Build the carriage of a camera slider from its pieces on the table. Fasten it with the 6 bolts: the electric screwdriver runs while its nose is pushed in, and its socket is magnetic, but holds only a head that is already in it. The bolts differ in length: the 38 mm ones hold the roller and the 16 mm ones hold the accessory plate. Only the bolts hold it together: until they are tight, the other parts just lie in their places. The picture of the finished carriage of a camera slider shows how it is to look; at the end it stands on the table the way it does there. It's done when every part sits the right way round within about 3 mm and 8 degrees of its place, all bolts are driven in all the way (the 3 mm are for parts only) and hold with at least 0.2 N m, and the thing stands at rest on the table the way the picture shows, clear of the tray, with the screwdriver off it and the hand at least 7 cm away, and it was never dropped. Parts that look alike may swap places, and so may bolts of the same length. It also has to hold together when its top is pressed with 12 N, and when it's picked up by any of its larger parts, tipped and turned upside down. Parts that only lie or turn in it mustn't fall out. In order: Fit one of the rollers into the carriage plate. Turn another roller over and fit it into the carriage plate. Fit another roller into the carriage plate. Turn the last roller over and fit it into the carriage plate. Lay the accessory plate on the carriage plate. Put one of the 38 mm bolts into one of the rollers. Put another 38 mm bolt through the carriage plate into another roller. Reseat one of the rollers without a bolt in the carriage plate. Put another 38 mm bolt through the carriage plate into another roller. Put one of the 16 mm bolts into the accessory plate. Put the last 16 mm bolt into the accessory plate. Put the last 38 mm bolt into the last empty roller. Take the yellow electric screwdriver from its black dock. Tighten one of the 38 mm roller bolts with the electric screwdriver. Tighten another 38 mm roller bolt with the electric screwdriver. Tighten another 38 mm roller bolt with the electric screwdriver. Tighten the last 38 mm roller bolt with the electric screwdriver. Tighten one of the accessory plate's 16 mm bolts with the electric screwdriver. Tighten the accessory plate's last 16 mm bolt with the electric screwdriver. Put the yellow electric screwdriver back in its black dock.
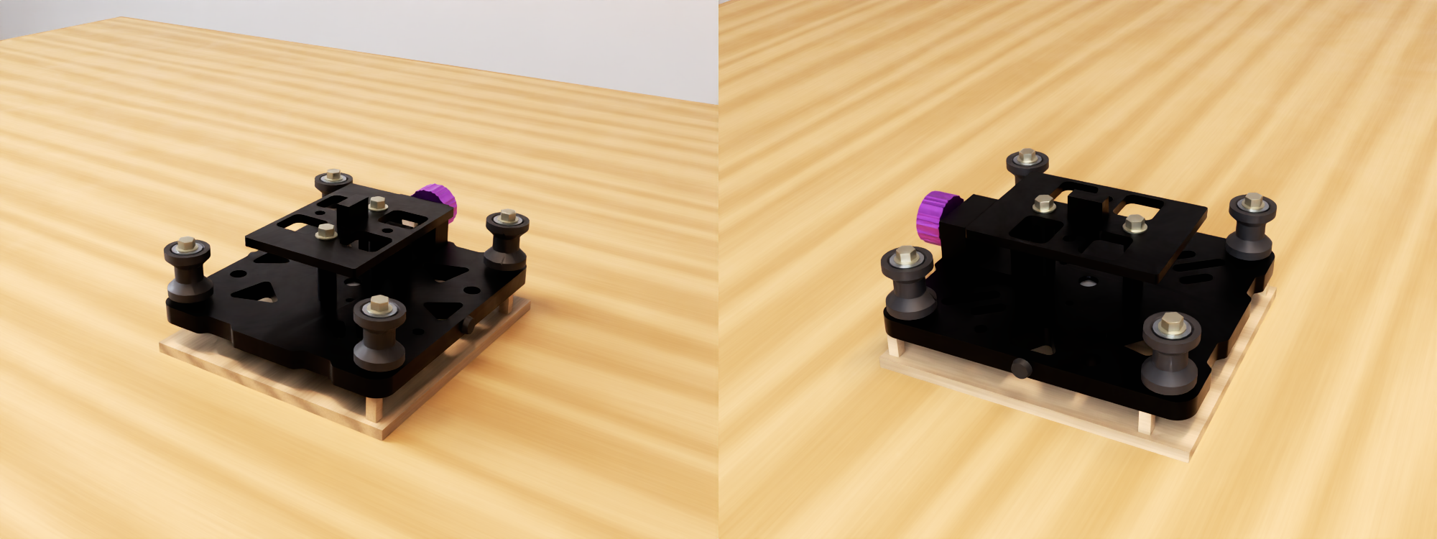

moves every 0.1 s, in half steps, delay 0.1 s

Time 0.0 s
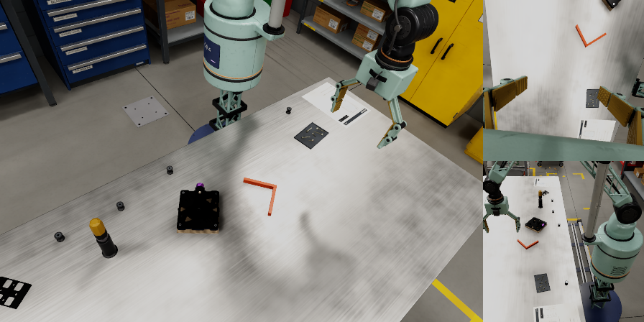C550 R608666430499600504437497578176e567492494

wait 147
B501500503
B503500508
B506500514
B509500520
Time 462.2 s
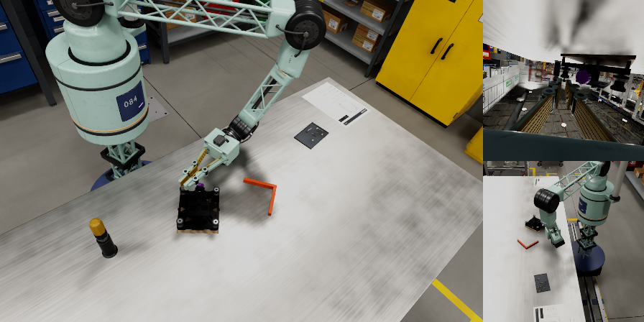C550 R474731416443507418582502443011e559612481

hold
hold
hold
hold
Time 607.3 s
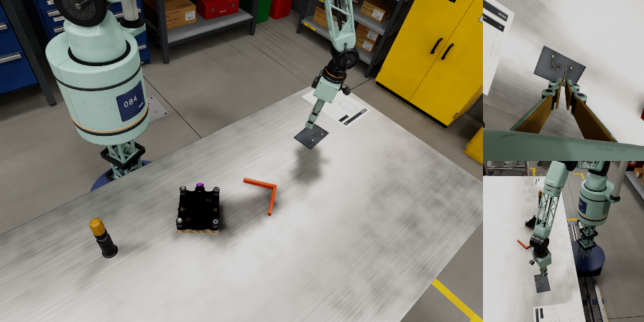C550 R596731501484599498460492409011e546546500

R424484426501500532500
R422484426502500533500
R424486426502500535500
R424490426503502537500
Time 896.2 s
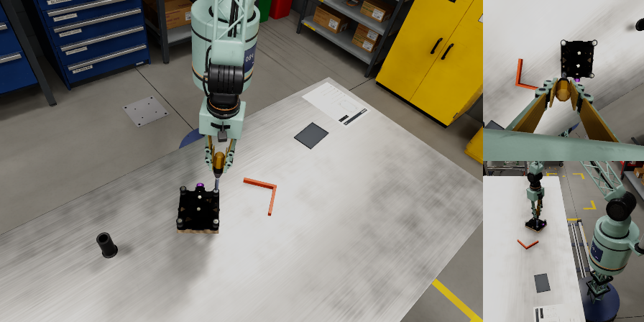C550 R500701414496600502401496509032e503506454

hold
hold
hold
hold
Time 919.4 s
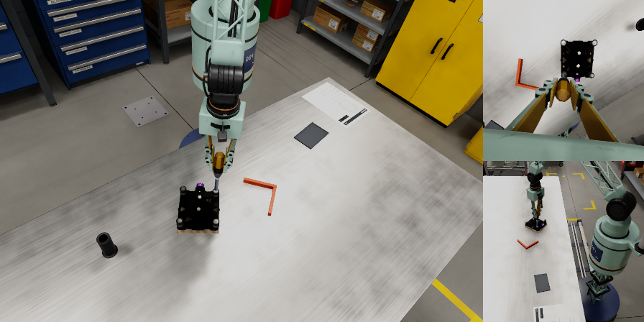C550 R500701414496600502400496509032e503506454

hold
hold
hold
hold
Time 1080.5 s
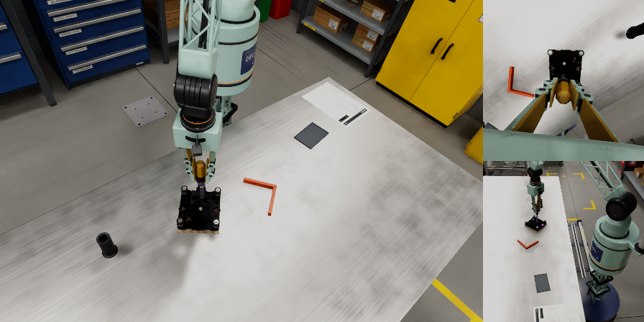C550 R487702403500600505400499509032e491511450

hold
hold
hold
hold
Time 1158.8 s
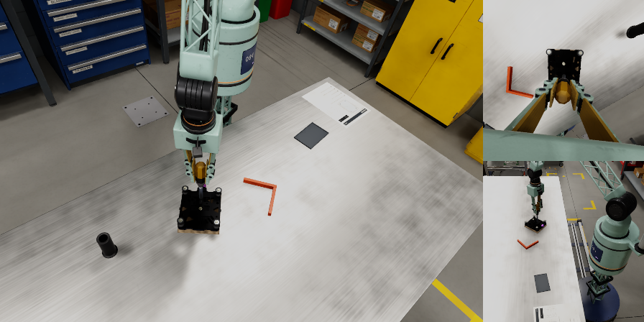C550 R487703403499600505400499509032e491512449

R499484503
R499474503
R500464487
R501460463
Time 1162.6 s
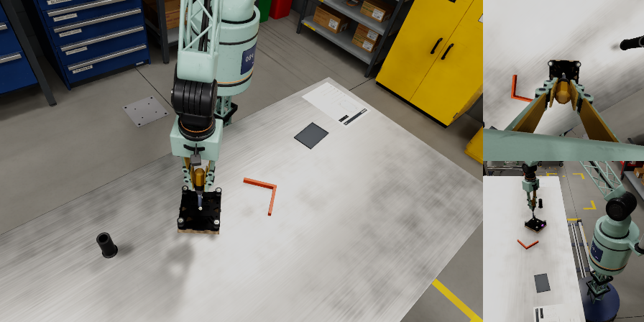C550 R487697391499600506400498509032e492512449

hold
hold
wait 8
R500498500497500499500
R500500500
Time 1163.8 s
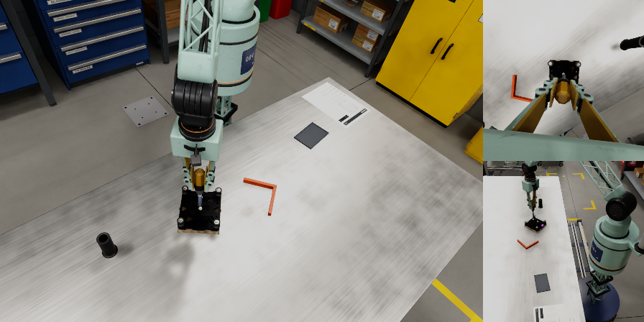C550 R487697391499600506400498509032e493512449

R500500500
R499502498
R499502498
hold
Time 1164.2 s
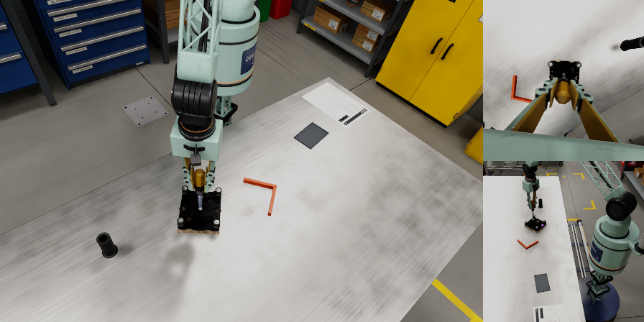C550 R487698391499600505400499509032e492512449

hold
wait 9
R502502499
R502506499
R500510500
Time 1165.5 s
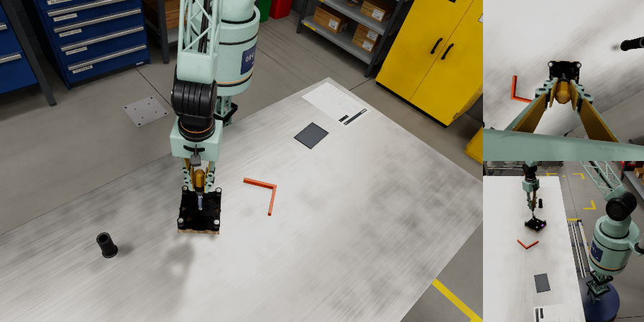C550 R487698391499600505400499509032e492513449

R501510502
R501510502
R500510500
R499510498
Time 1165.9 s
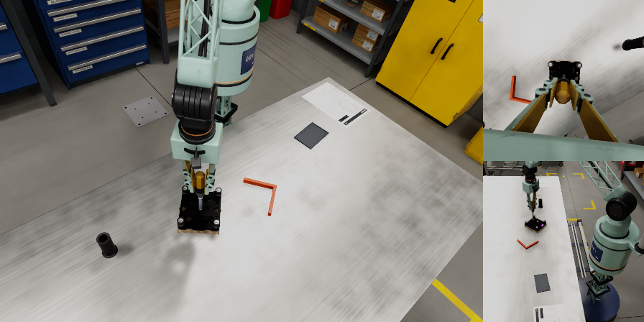C550 R487700391499600505400499509032e492514448

R500510500
R500510500
hold
hold
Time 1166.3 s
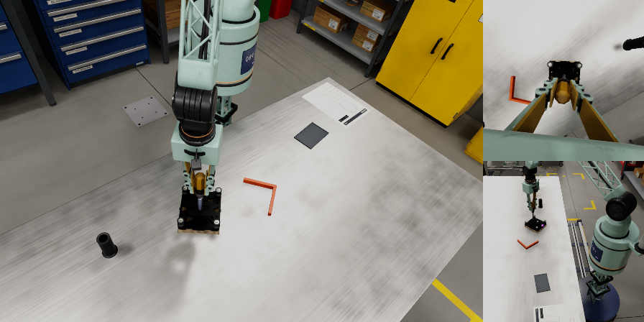C550 R487702391499600505400499509032e492515447

R502506499
R502508499
hold
R500508500
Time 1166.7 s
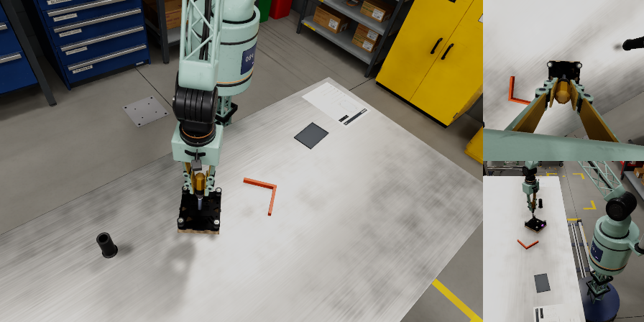C550 R487702391499600505400498509032e493516447

hold
hold
hold
hold
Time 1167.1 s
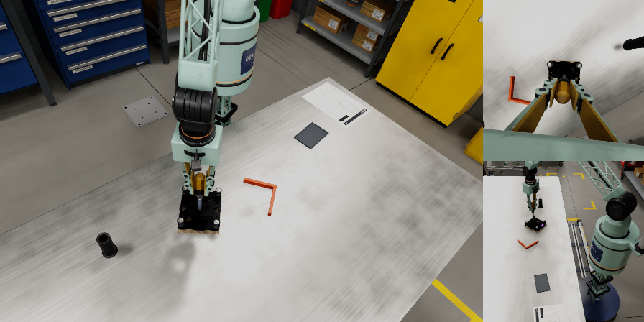C550 R487702391499600505400499509032e492516447

R502508499
hold
hold
R503508501
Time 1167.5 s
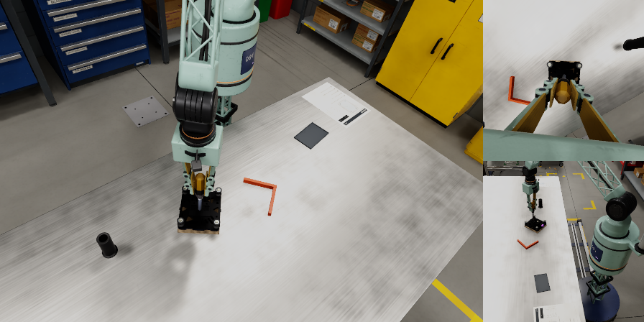C550 R487702391499600505400498509032e492516446

hold
R500510500
R500508500
hold
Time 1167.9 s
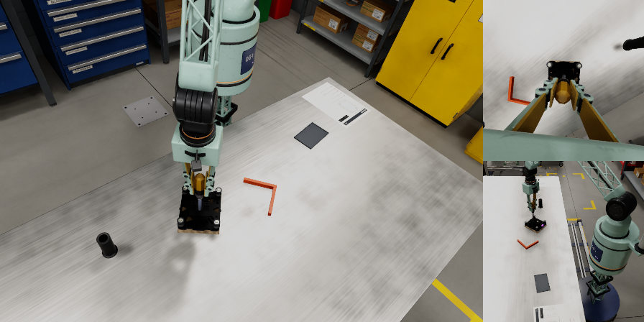C550 R487703391498600505400498509032e492516446

R503508501
R503510501
hold
hold
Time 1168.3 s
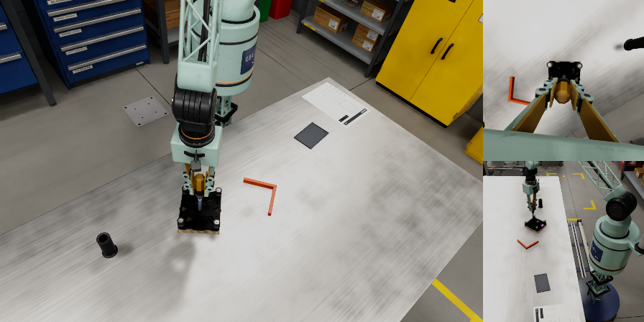C550 R487703391499600505400499509032e492516446

hold
hold
hold
R501508502
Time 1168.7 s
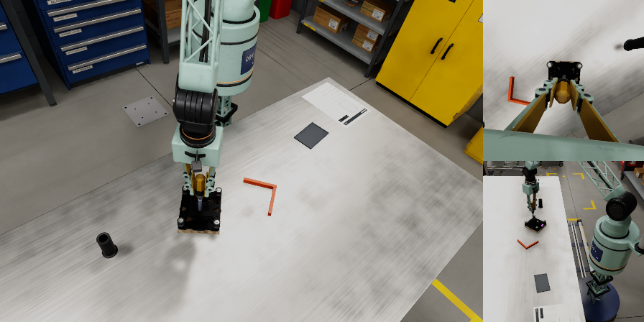C550 R487703391499600505400498509032e492516446

hold
hold
R501508502
hold
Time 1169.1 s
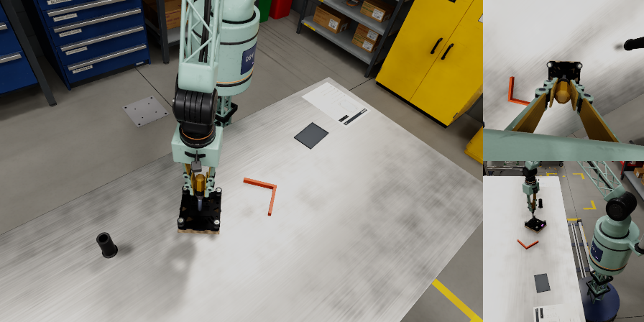C550 R487703391499600504400499509032e492517446

hold
hold
R503508501
hold
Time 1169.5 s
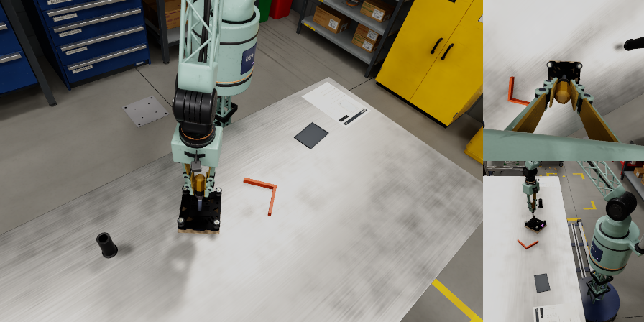C550 R487704391499600504400499509032e492517446

R500510500
hold
hold
hold
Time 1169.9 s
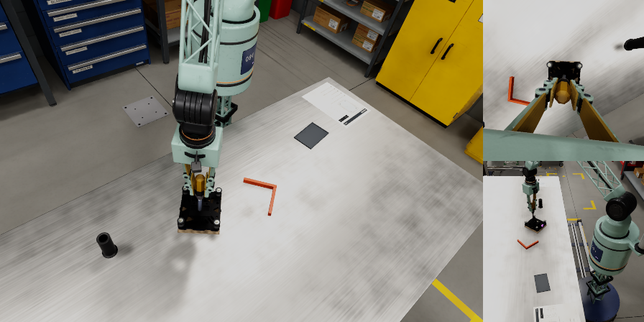C550 R487704391499600505400499509032e492517446

hold
hold
R503510501
R503510501
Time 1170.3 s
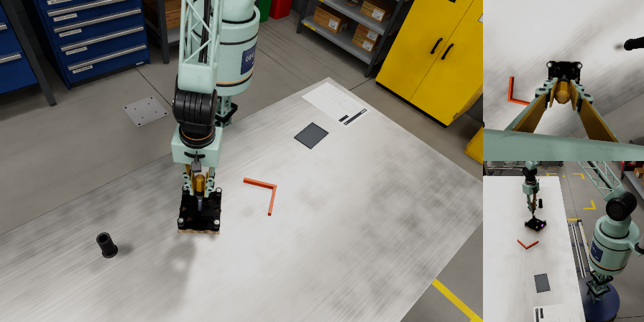C550 R487704391499600505400498509032e492517446

hold
hold
hold
hold
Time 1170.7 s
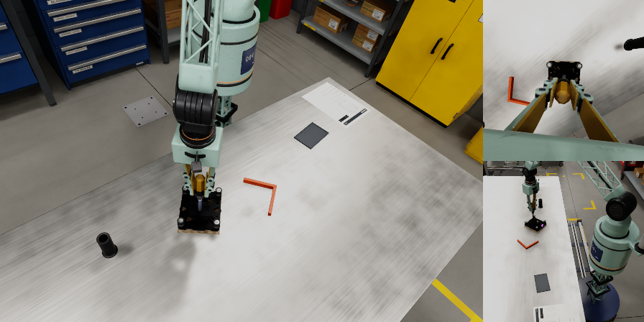C550 R487704391499600505400498509032e492517446

hold
hold
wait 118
R503506501
R503500501
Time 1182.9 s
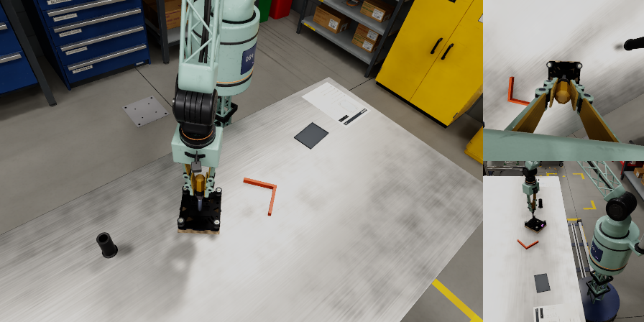C550 R487704391499600505400498509032e492517446

R503490501
R503480501
R493470498
R475458490500500500500
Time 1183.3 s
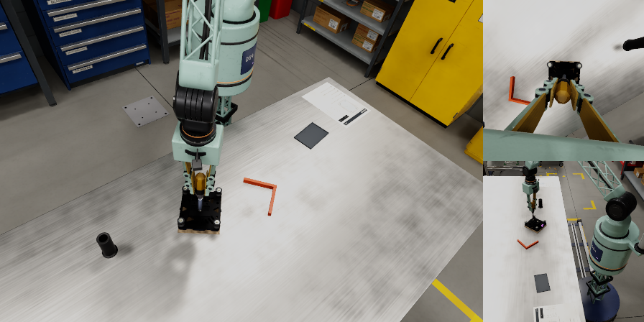C550 R487701391499600505400499509032e493515447

R452460479498498501500
R433470467
R418480458498496501500
R411488456500492500500
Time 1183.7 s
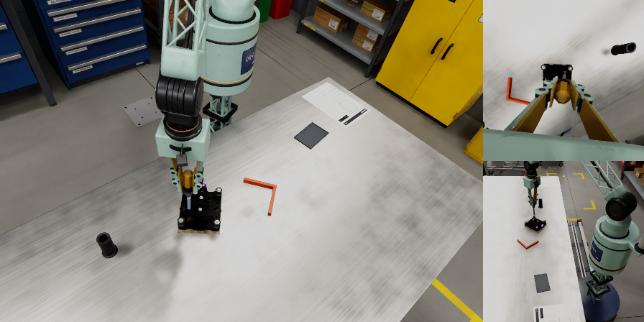C550 R477694386499600504400499508032e487512450

R408496457498490501500
R404496459499488503500
R404492459499486503500
R408488457499486503500
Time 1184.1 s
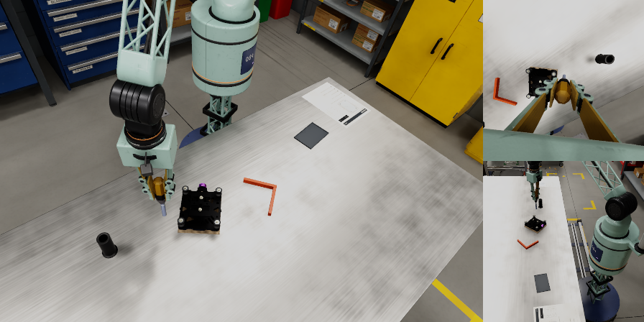C550 R457693378500600505400500500032e475517448

R409488455499488503500
R412488451497488503500
R412492451497488503500
R410492452495488504500
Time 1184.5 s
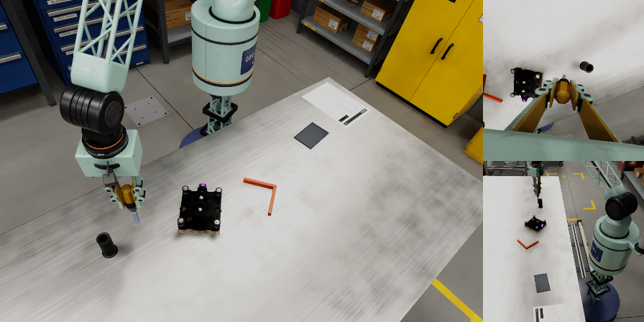C550 R438690368499600506400500491032e465525446

R411496456494490502500
R416498458492494503500
R436506470493496505500
R464514483
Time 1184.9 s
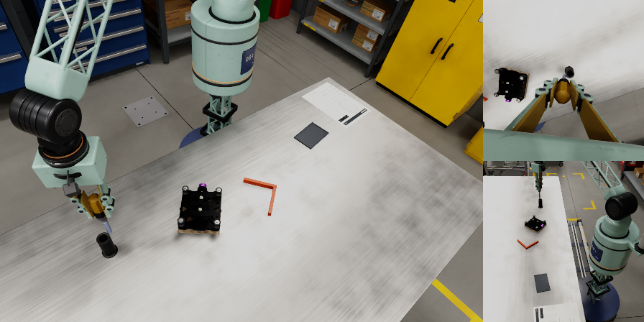C550 R420690360499600504401499485032e455533444

R488518496
R498512501
hold
hold
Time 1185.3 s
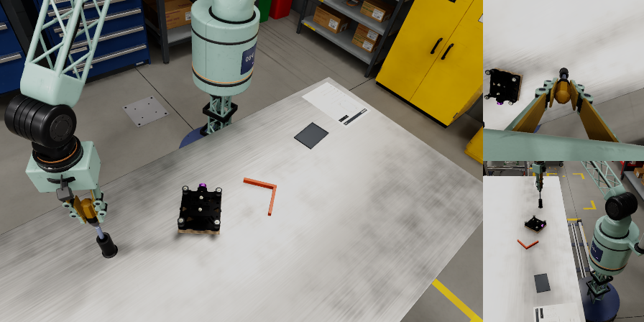C550 R417693358497600502401497484032e453536444

hold
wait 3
R500502500
R500516500
R500532500
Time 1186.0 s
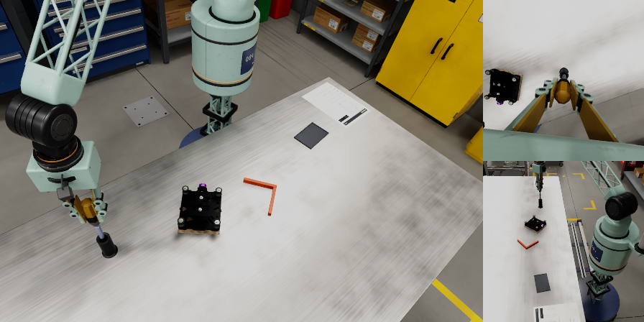C550 R417693358497600502401497484032e453536444

R498548501
R498554501
R500556500
R501550497
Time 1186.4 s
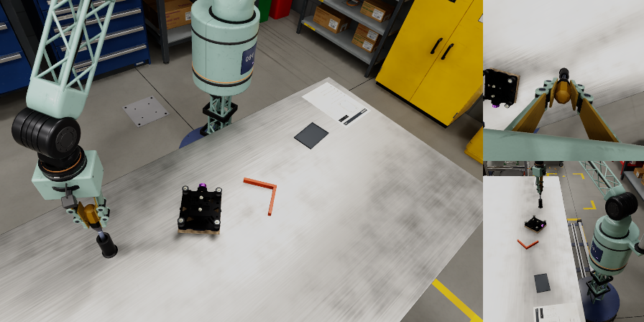C550 R417702359497600503401497484032e451542441

R501544497
R501536497
hold
hold
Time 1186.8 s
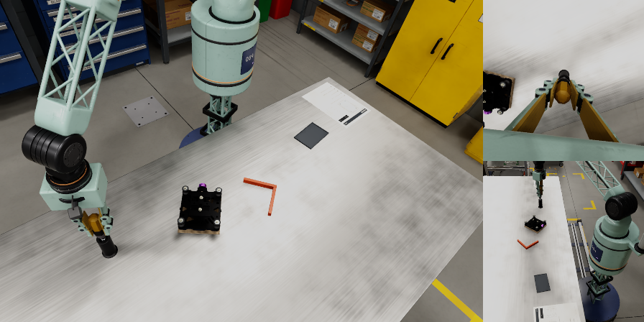C550 R417712358497600503401497484032e451549438

R500496500
hold
hold
hold
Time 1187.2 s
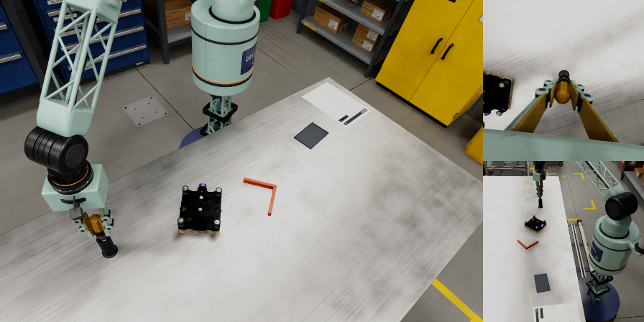C550 R418713358497600502401497484032e451549438

hold
R500502500
R498506501
R498508501
R498508501
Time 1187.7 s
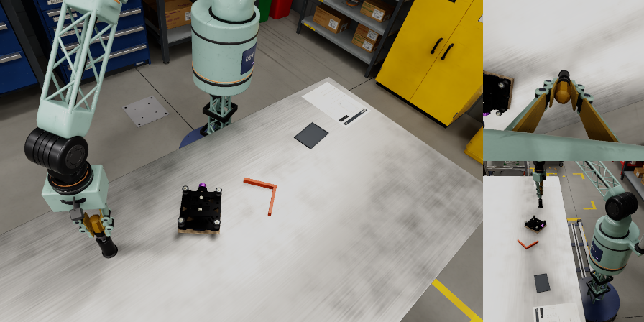C550 R417714358497600502401497484032e451550438

R498508501
R498510501
R498508501
R500506500
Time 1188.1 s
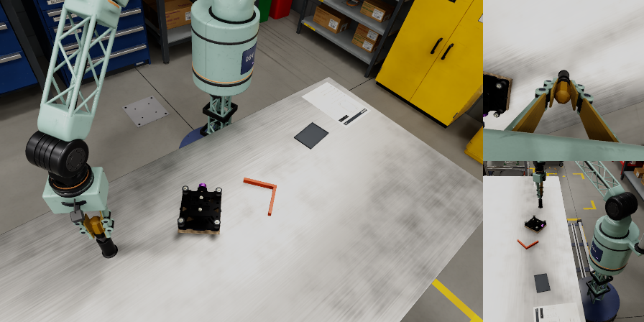C550 R417716358497600502401497484032e450551437

R500506500
R500508500
R501510502
R498510501
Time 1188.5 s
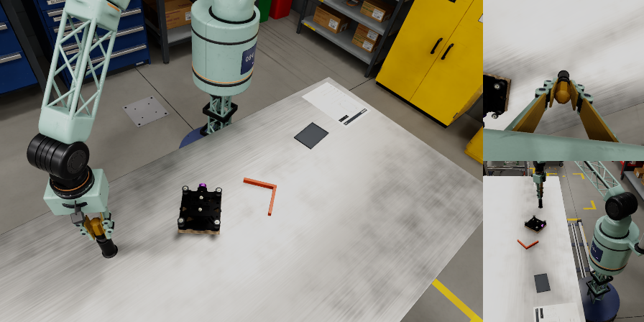C550 R417718358497600502401497484032e450553437

R498514501
R500498500
hold
hold
